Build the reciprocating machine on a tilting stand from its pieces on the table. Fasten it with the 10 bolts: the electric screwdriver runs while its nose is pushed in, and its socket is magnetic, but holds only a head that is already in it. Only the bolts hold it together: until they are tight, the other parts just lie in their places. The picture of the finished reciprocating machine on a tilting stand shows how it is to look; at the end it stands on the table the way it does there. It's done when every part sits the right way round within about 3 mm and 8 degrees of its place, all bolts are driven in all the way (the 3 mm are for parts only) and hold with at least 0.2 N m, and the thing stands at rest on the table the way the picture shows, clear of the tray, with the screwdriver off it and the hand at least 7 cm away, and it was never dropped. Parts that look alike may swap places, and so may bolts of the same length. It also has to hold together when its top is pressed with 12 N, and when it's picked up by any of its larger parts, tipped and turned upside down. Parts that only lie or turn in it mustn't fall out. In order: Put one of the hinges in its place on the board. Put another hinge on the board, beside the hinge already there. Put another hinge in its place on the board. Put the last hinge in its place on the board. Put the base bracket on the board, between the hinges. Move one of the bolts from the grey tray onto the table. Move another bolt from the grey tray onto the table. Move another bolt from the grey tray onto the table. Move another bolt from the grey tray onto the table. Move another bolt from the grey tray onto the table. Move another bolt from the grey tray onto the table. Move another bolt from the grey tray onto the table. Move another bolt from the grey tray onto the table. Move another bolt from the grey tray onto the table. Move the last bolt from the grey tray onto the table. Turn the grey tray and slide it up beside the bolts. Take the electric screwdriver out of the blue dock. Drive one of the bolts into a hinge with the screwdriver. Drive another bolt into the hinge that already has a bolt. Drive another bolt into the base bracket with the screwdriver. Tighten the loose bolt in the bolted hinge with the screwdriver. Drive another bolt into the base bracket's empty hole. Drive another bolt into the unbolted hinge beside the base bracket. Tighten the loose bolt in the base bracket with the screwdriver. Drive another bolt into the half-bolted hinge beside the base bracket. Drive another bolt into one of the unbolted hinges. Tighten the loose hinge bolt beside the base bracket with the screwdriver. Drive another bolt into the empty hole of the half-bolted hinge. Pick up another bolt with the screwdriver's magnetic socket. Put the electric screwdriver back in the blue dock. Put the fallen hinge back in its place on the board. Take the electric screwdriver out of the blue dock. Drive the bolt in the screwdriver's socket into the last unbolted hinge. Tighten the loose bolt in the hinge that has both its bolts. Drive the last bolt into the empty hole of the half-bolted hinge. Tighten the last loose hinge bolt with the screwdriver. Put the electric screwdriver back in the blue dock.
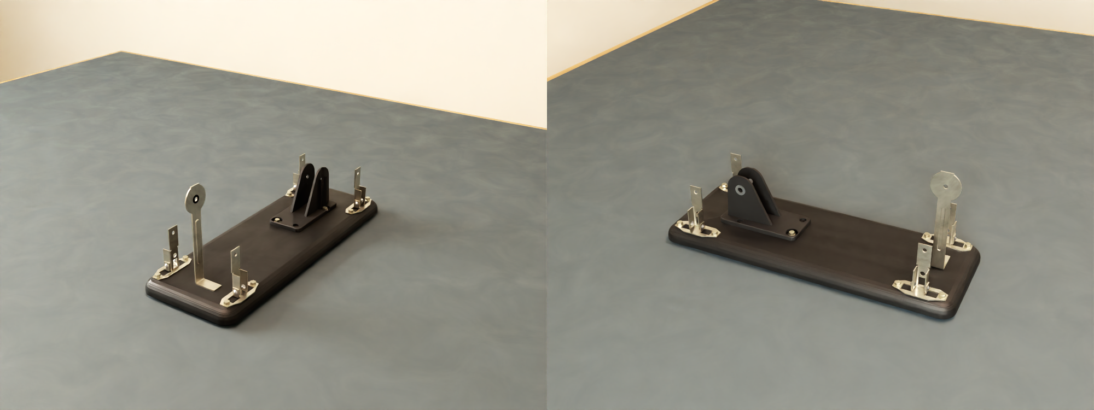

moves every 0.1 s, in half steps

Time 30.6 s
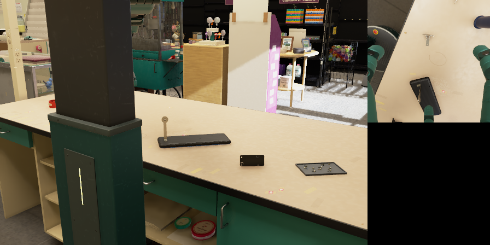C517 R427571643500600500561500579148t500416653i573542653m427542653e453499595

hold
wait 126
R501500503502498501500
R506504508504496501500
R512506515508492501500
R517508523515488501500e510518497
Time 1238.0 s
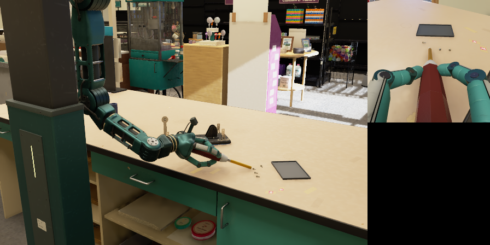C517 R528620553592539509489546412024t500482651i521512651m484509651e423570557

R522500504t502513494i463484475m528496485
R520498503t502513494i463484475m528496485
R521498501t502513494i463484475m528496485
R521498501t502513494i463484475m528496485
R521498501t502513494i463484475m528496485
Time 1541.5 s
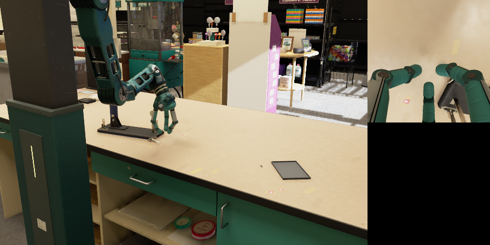C517 R480618624500600501419499559027t500478652i519511653m481511653e437567575

hold
hold
hold
hold
hold
hold
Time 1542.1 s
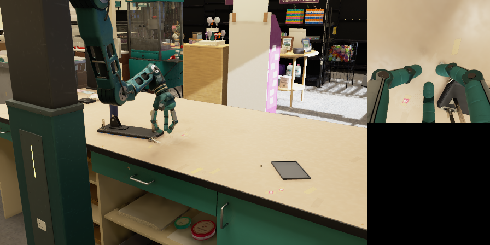C517 R480618624500600501419500558027t500478652i519511653m481511653e437567575

hold
hold
hold
hold
hold
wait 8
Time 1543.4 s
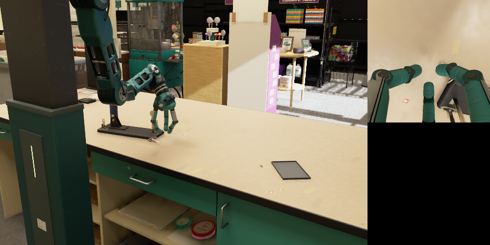C517 R480618624500600501419500558027t500478652i519511653m481511653e437567575

hold
hold
hold
hold
hold
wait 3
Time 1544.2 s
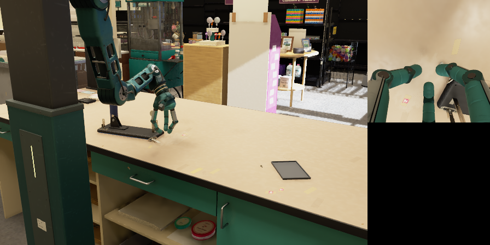C517 R480618624500600501419500558027t500478652i519511653m481511653e437567575

hold
hold
hold
hold
hold
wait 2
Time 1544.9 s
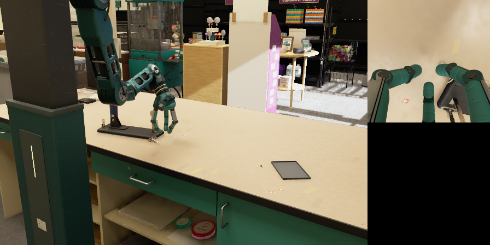C517 R480618624500600501419500558027t500478652i519511653m481511653e437567575

hold
hold
hold
hold
hold
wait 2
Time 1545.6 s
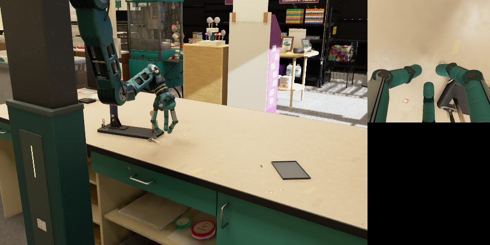C517 R480618624500600501419500558027t500478652i519511653m481511653e437567575

hold
hold
R500498500
R500488500e500488500
R500472500e500472500
R500458500e500456500
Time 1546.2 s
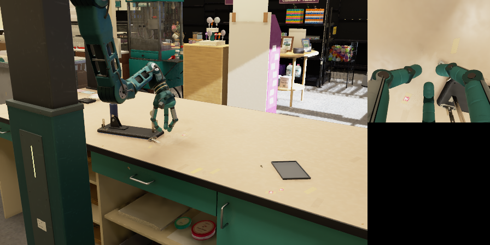C517 R480616624500600501419500558027t500478652i519511653m481511653e437565575

R500450500e500448500
R500448500e500444500
R500454500e500448500
R500466500e500460500
hold
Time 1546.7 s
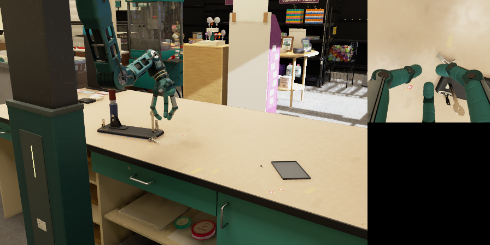C517 R480603624500600501419500558027t500478652i519511653m481511653e437552575

hold
hold
hold
hold
hold
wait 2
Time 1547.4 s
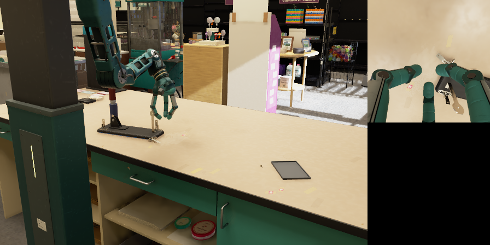C517 R480602624500600501419500558027t500478652i519511653m481511653e437552575

hold
hold
R495506502i498499499m502499499
R486516510501504503500t500505498i492495496m508495496
R474530518504510506500t500512495i484491492m516491492
R465542526507514509500t500518491i478488487m522487487
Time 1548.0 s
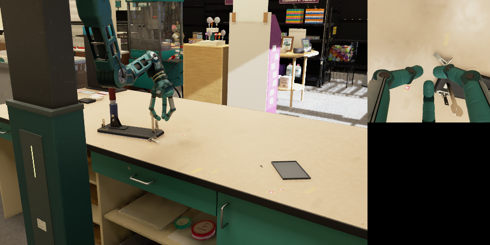C517 R478605625499600501420498560019t500481651i515509651m485509651e437552576

R460550530507514509500
R457552531507514509500t500507497i491495495m509495495
R460546528507514509500t500490506i510506506m489506506
R471534522506510506500
R483520513505506504500
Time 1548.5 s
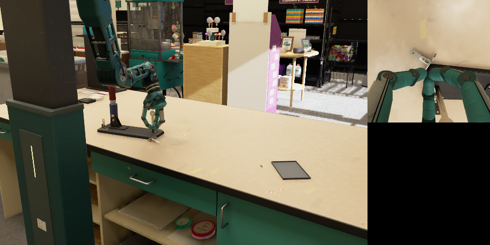C517 R467618633491599509429488570012t500485651i511507650m488507650e436551580

R492508506
Ri502501501
hold
hold
hold
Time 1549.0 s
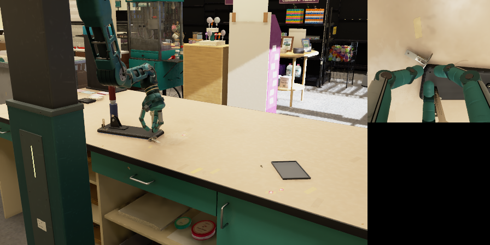C517 R466619634491599510430486570021t500481652i516509652m484509652e436551580

hold
hold
hold
hold
hold
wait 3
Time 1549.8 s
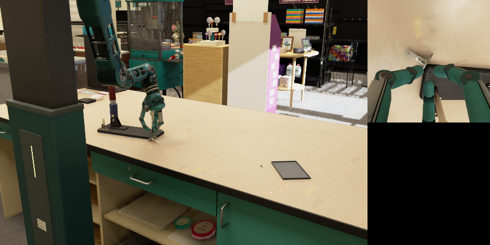C517 R466619634491599510430486570021t500481652i516509652m484509652e436551580

hold
hold
hold
hold
hold
hold
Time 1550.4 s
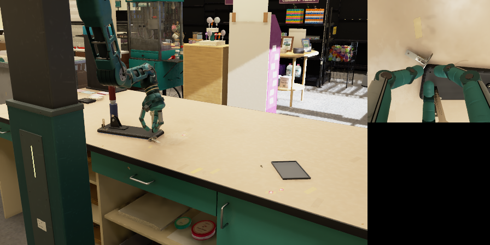C517 R466619634491599510430486570021t500481652i516509652m484509652e436551580

hold
hold
hold
hold
hold
hold
